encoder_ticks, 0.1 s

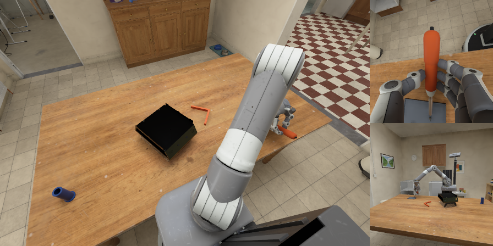R joints 54 44 -7 87 -51 73 -141, 239 -570 91, -52 -15 -84, 11 96 -24, 22, tips 0 -24 175, 30 21 178, 0 21 178, -30 22 177. Torso joints 673. Base. Camera 8 124 776, 56 -26 -79, -42 -91 0
2659,2547,1968,3041,1469,2878,440,22,0,-24,175,30,21,178,0,21,178,-30,22,177,673,0,0,2048

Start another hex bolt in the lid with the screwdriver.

2660,2544,1967,3046,1465,2868,439,7,0,-1,166,30,8,173,0,8,173,-30,9,173,673,0,0,2048
